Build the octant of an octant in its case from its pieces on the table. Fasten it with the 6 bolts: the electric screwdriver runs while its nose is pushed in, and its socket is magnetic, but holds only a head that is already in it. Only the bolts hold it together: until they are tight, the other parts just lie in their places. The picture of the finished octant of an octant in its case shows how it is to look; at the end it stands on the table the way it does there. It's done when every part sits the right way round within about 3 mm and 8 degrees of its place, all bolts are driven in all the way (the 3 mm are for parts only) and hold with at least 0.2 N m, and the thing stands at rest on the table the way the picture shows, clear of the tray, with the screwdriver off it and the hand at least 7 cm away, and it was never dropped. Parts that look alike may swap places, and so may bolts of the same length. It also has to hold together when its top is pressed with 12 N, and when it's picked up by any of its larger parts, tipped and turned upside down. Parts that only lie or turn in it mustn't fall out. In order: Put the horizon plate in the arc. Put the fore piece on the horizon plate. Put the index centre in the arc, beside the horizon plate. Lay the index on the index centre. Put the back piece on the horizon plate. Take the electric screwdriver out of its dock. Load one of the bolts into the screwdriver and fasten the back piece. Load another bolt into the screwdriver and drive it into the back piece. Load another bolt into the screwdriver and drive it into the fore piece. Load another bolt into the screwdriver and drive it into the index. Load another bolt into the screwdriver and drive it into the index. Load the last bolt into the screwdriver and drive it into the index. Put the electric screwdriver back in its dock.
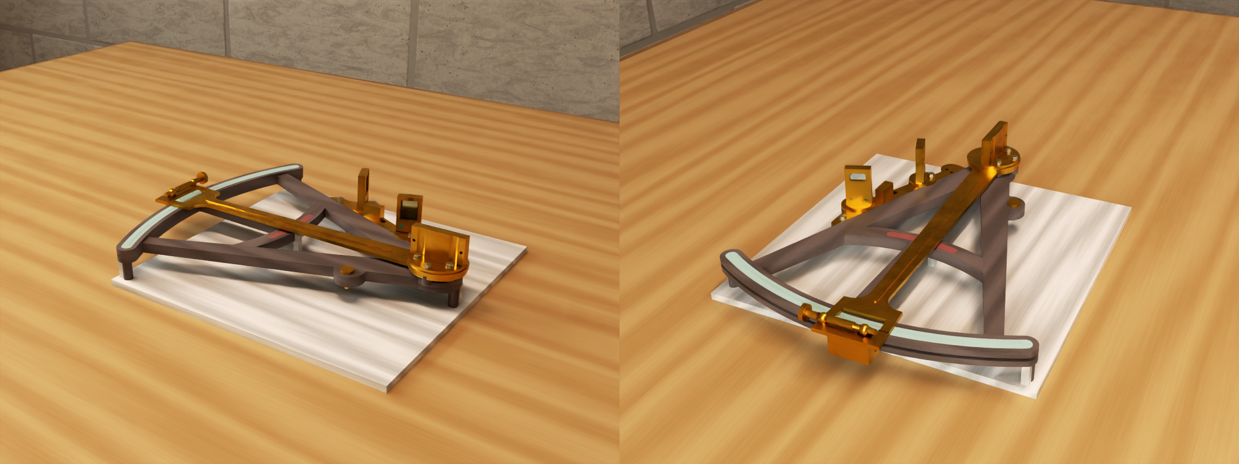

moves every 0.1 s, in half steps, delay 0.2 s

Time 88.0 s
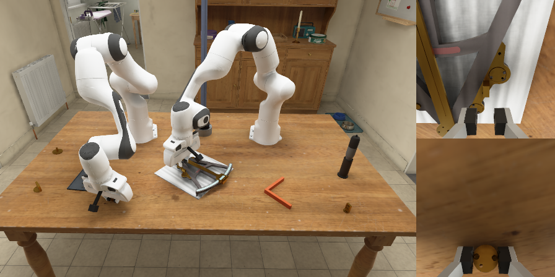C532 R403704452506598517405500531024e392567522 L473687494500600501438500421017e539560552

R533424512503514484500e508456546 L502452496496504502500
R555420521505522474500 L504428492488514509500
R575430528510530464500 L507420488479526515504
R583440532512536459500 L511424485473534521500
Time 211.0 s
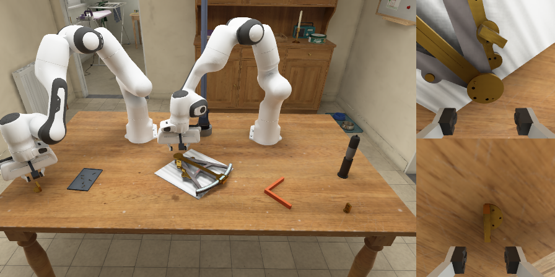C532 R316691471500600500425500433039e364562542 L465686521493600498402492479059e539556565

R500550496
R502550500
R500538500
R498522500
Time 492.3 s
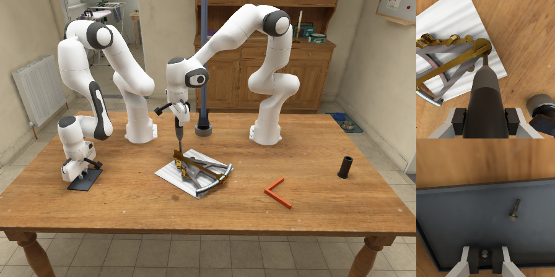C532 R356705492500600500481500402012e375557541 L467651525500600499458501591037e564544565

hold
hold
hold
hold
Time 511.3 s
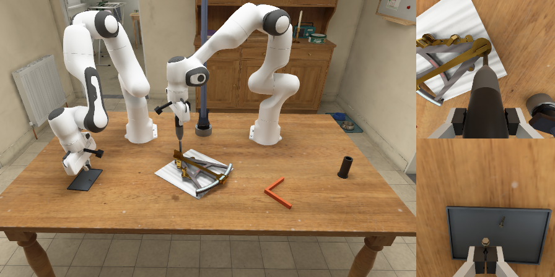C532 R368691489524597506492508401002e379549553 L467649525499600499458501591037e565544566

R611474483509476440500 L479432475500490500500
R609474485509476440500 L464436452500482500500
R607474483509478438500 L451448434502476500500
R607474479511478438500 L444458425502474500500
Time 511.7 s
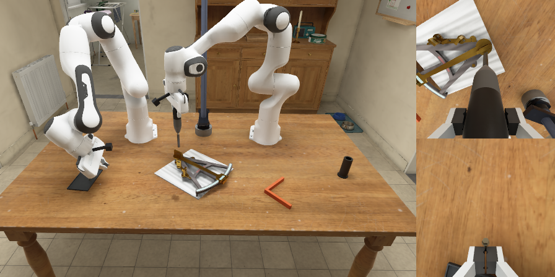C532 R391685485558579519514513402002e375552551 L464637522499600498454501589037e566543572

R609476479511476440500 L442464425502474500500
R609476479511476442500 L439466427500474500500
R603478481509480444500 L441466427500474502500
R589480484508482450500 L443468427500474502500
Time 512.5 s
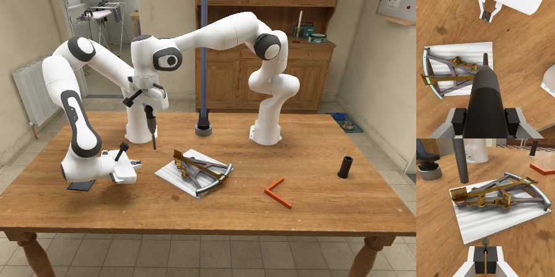C532 R430676478585521548549501413002e357577531 L440622491500600500424500565037e552558540

L464510452498484502500
L479532475500492500500
L490524492
R500500500 L496506500
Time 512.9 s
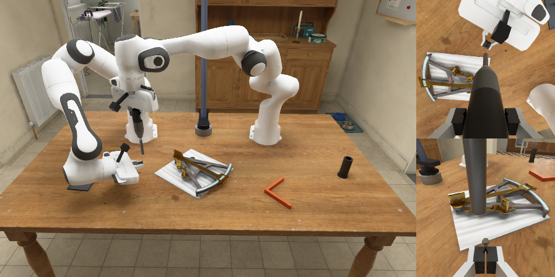C532 R431676478586518549549501413002e357579530 L432621479500600499415500553037e539572533

L500494500498500502500
hold
hold
hold
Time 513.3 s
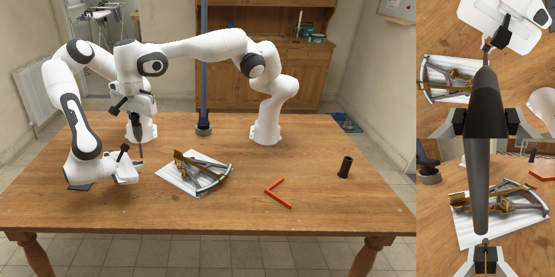C532 R431676478586518549549501413002e357579530 L431624479500600499415500552037e538574533

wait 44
L502500498
L502504498498500500500
L500508496
L500510498
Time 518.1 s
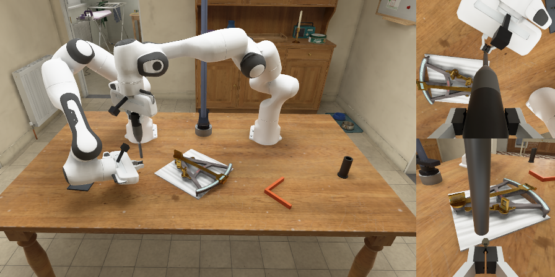C532 R431676478586518549549501413002e357579530 L431623479499600499415500552037e539573533

L500510498
R500498500 L500506500
L500504500
L502504500
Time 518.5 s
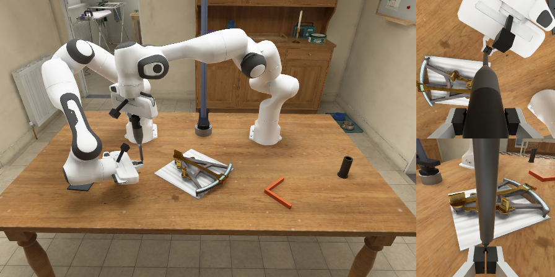C532 R431676478586518549549501413002e357579530 L431626478500600498415501552037e539573532

L502502500
hold
hold
hold
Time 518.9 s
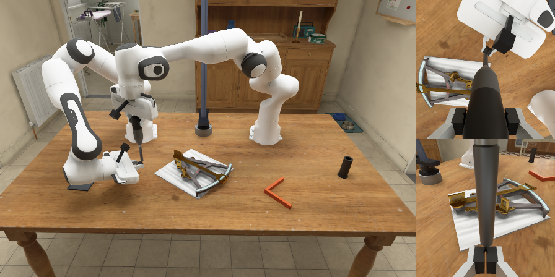C532 R431676478586518549549501413002e357579530 L431627478499600498415500552037e539573532

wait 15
L500502502
L500502504
hold
hold
L498500498
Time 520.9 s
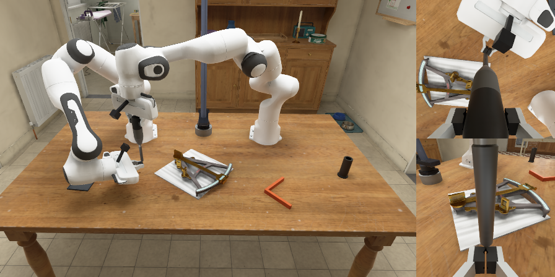C532 R431676478586518549549501413002e357579530 L431627478499600498415501552037e539573532

L498500496
hold
L500500498
L502500498
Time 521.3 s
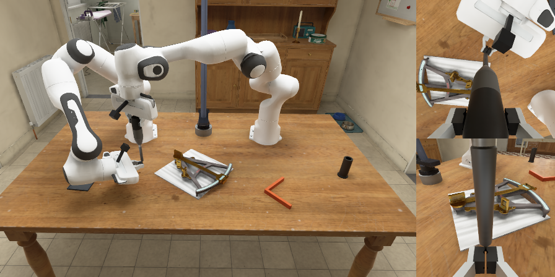C532 R431676478586518549549501413002e357579530 L431627478500600498415501552037e539574532

L504500500
hold
L502500502
L500500502
L500500502
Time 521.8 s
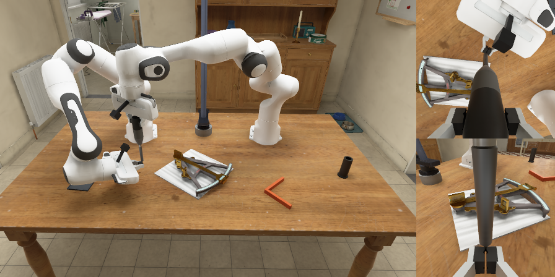C532 R431676478586518549549501413002e357579530 L431627478499600498415500552037e540573532

hold
L500500500
hold
hold
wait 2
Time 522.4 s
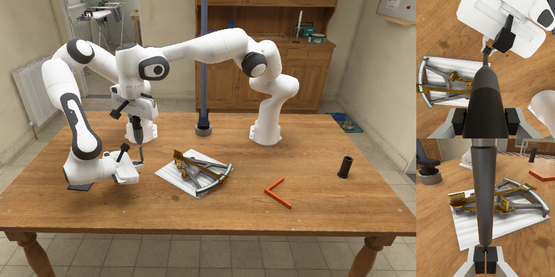C532 R431676478586518549549501413002e357579530 L431627478499600498415500552037e539573532

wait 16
L500500500500508500500
L498500498500518500500
L498500498500532500500
L500500498500546500500
L502500500500556500500
L500498500500558500500
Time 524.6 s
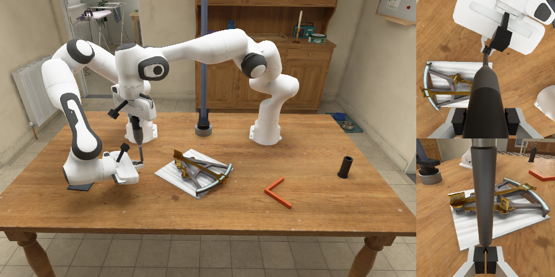C532 R431676478586518549549501413002e357579530 L431627478499600498422500563037e539573532

L500498500500560500500
L500498500500560500500
L500498500500558500500
L500498500500558500500e507508488
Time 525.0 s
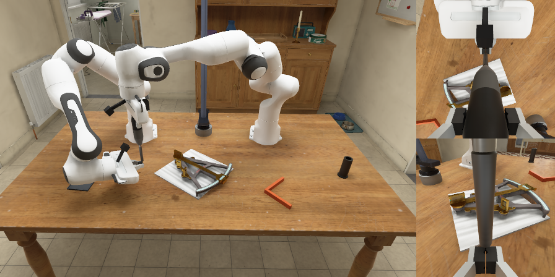C532 R431675478586518549549501413001e357579530 L431627478499600499456500590037e540574531

L500498500500560500500
L500498498500560500500
L500498500500556500500
L500498500500550500500
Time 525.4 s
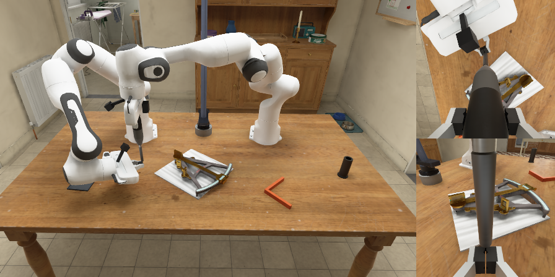C532 R431675478586518549549501413002e357579530 L431627478498600500499500600037e541575528

hold
L502498500500496500500
L500496500500482500500
L500494500500484500500
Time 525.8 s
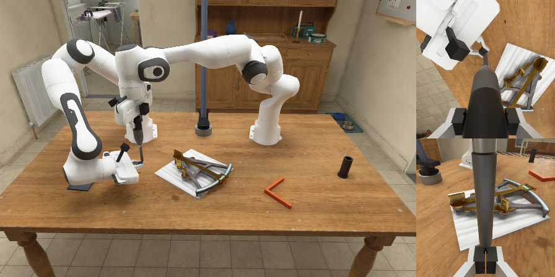C532 R431675478586518549549501413002e357579530 L431627478499600500533500594037e541576527

hold
L500494500
hold
hold
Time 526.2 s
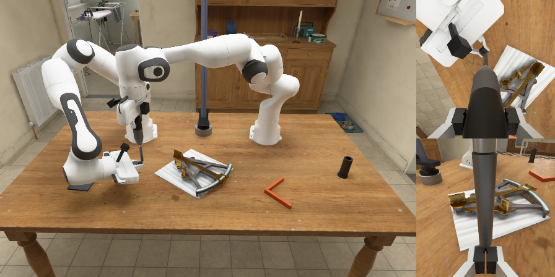C532 R431675478586517549549501413002e357579530 L431627478498600500523500597037e541576528

hold
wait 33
L500496500500492500500
L500498502500474500500
L500500502498476500500
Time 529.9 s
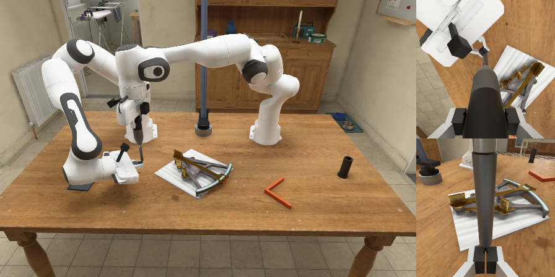C532 R431675478586517549549501413002e357579530 L431627478498600500523500597037e541576528

L500500502498502500500
L500498500500518500500
L500498498502514500500
R500502500500500500521 L500498500500504500500
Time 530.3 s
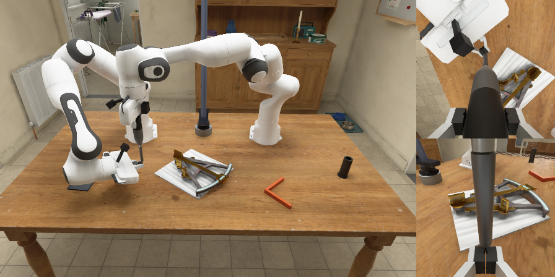C532 R431675478586518549549501413001e357579530 L431627478498600499516501599037e541575528

hold
hold
hold
hold
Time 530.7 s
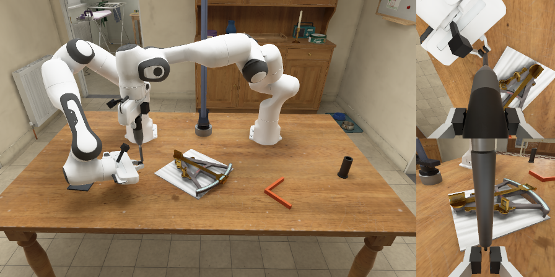C532 R431676478586518549549501413015e357579530 L431627478498600500519501598037e541575528

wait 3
R492498498
R475494489
R451492480494494500500e488508505 L506496506500498500500
R431494477482482499500 L519492521500492500500
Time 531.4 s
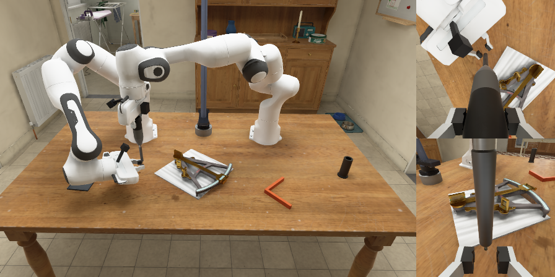C532 R431676478586517549549501413022e357579530 L431627478498600500519501598037e541575528

R429500487472470499503 L536490542500484502500
R440506501464462498500 L555498563500476502500
R451510512462456498500 L568510575500470500500e574424542
R453508516460456498494 L572516580500468500500
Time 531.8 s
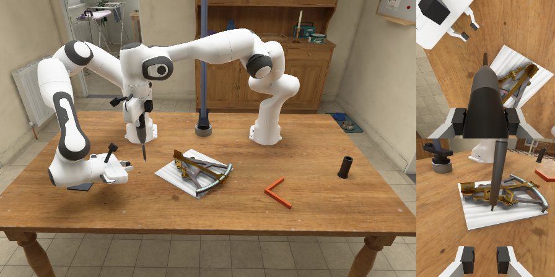C532 R418675474580523556559491420022e355581530 L435627483498600499513501599037e547569530

R451508514460456500500 L572518582502468500500
R451512512458456500500e507478512 L568518583502470500500
R453514510458454500500 L568518581500470500500
R453512512460456500500 L570516583500468500500
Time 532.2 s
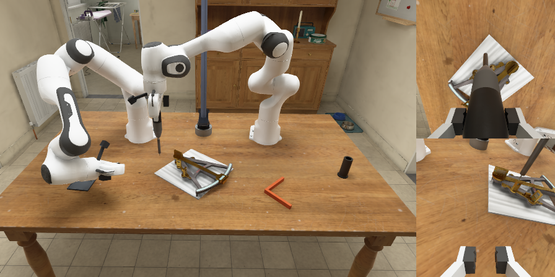C532 R408676477561540568579470447019e356579531 L449630499497600498490502600037e561554542

R453510510460456500500 L568518577500470498500
R451510512458456500500 L559522567500474498500
R453510510458456500497e508460538 L544526550498478498500
R454510508458458500507 L525534529498486500500
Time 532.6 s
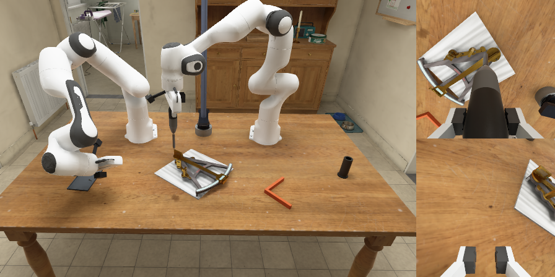C532 R397679479539560569590458485019e358573535 L463634516496600498468501595037e566543568

R452512508460458500500 L510540510
R452510506458458500500 L502538500
R454510508458458500500 L498526500
R452510508458458500500e511464555
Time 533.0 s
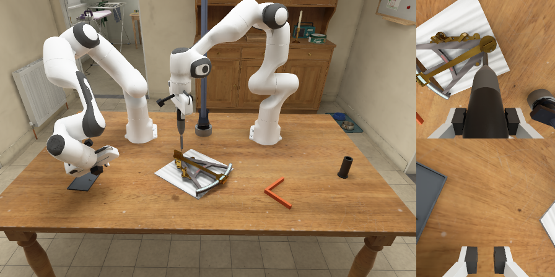C532 R387682481519580557587459527016e360565543 L470642523497600496458502591037e565542580

R452510508458458498497
R452510508458460498500
R454510506460460498500
R454512506460458498500
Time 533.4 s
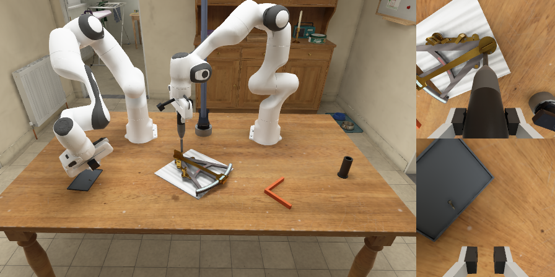C532 R377684482505594535572472564013e362557554 L469645523497600497458502591037e565542575

R460526506462464498500
R470550507472474499500
R484564505484486499503e453538482
R494554504
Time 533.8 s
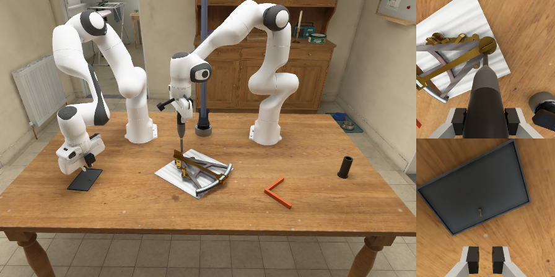C532 R368687483500600507549494587013e362554562 L469645523497600497458502591037e565542576

R498532502498500500500
R500512500
R500502500500500500495
hold
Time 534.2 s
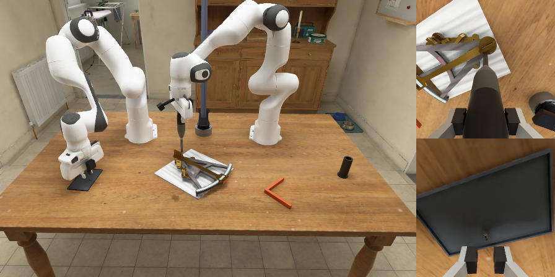C532 R365697484500600500543500591016e355561559 L469645523497600497458502591037e565542576

R500500500
hold
hold
hold
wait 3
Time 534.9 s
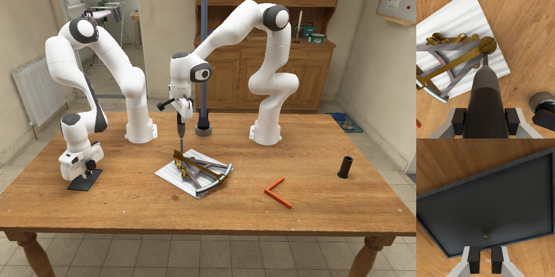C532 R365698484500600500543500591011e355561558 L469645523497600497458502591037e565542576

hold
hold
hold
hold
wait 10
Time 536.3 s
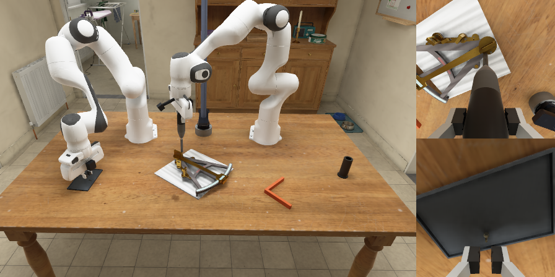C532 R365698484500600500543500591011e355561558 L469645523497600497458502591037e565542576

hold
hold
hold
hold
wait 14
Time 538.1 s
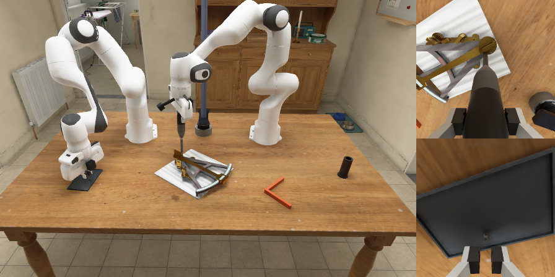C532 R365698484500600500543500591011e355561558 L469645523497600497458502591037e565542576

hold
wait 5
L498500498
L498502496
L500502494500500502500
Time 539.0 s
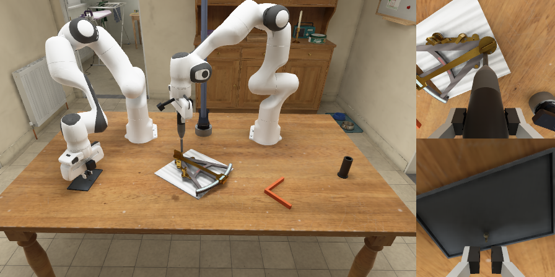C532 R365698484500600500543500591011e355561558 L469645523497600497458502591037e565542576

hold
L500500498
hold
hold
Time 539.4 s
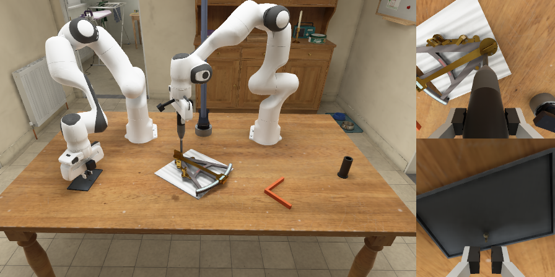C532 R365698484500600500543500591011e355561558 L469646522496600497458501591037e565543574

hold
hold
hold
hold
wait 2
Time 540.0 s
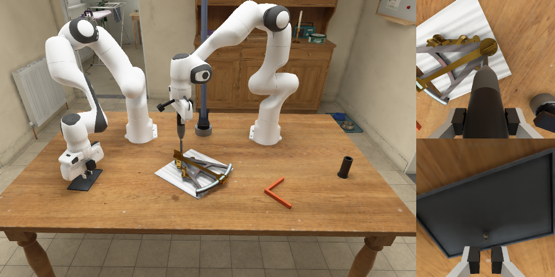C532 R365698484500600500543500590011e355561558 L469646522496600497458501591037e565543574

hold
hold
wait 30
L498498498502500498500
L498500498
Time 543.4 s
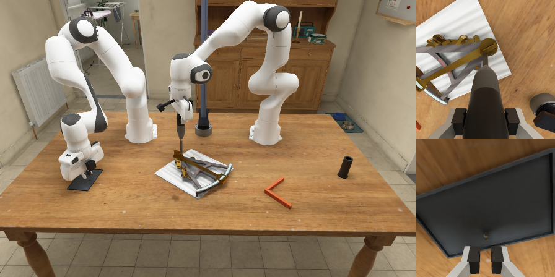C532 R365698484500600500543500590011e355561558 L469646522496600497458501591037e565543574

L500502498
L500502500
L500504500
hold
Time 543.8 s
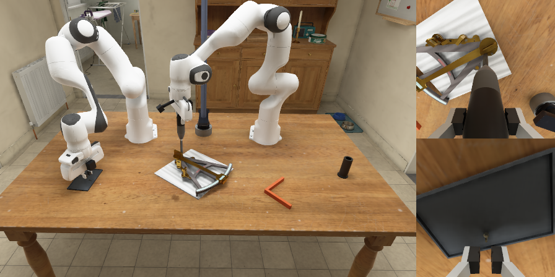C532 R365698484500600500543500591011e355561558 L469647522497600497458501591037e566543572

L500504500
hold
hold
hold
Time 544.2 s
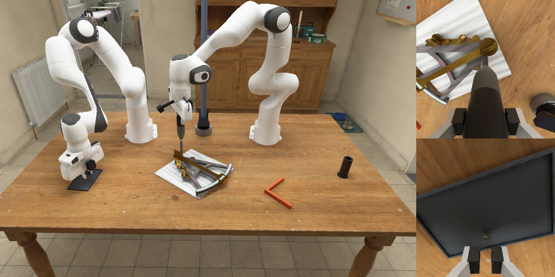C532 R365698484500600500543500591011e355561558 L469647522497600497458501591037e566543571

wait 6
L500500498
L500500500
hold
L500502504
L500500502
L502500502
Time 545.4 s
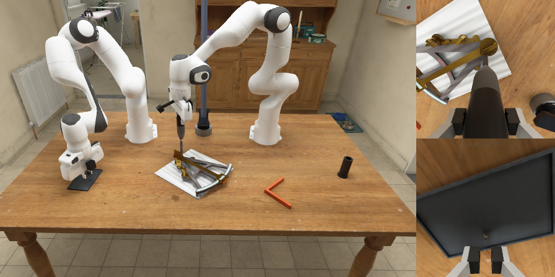C532 R365698484500600500543500591011e355561558 L469647522497600498458501591037e566543571

hold
L502500498
L502500496
L500500494
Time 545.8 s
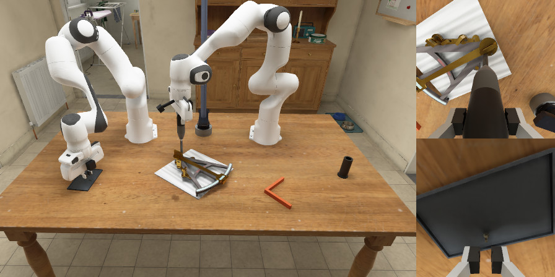C532 R365698484500600500543500590011e355561558 L469647522497600497458501591037e566543572

L498500496
hold
L496500502
hold
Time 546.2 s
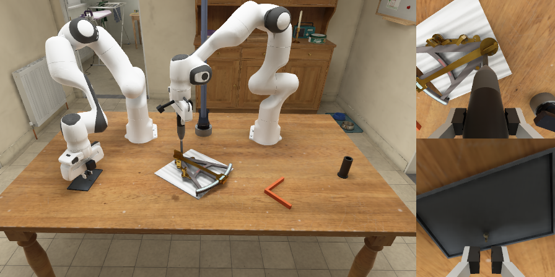C532 R365698484500600500543500591011e355561558 L469647521497600498458501591037e566543571

L494500502
L496500502
L498498504
L500498500
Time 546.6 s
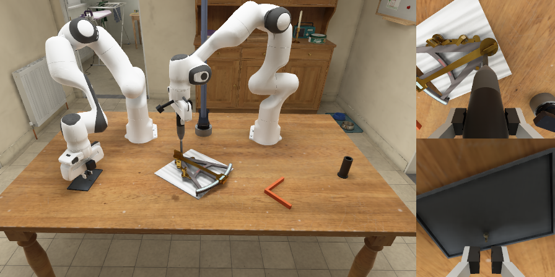C532 R365698484500600500543500591011e355561558 L469647521497600498458501591037e566543570

L500500498
hold
L500500498
L500502500
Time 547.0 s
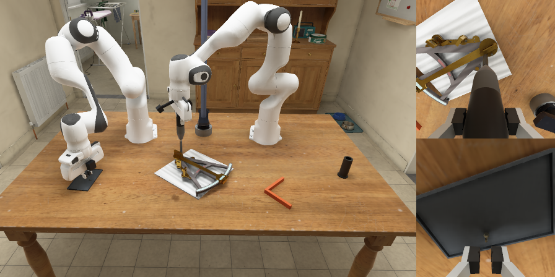C532 R365698484500600500543500591011e355561558 L469647522497600498458501591037e566543570

hold
L498502500
hold
L500500498
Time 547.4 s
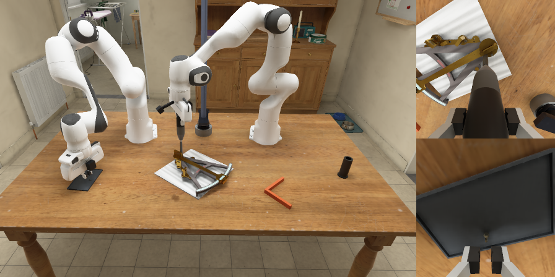C532 R365698484500600500543500591011e355561558 L469648522497600498458501591037e566543569

L500500500500500500500
L500502500
L498502500
L498502500
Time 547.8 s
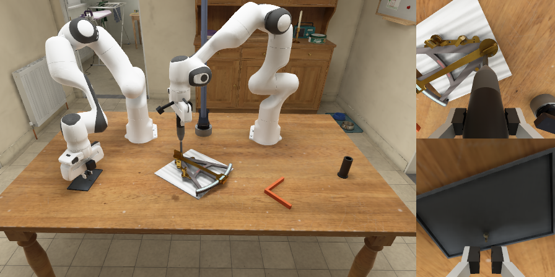C532 R365698484500600500543500591011e355561558 L469648521497600498458501591037e566543568

hold
L500504500500500500500
L500502500
hold
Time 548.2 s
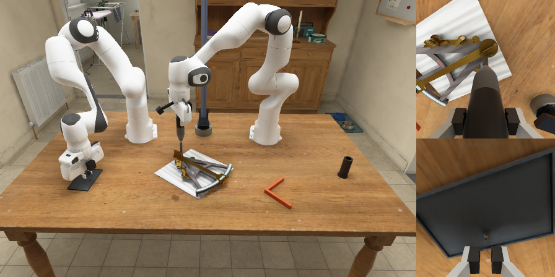C532 R365698484500600500543500591011e355561558 L468649521498600498458501591037e566543566

L502500500502500498500
hold
L500498500500500500500
hold
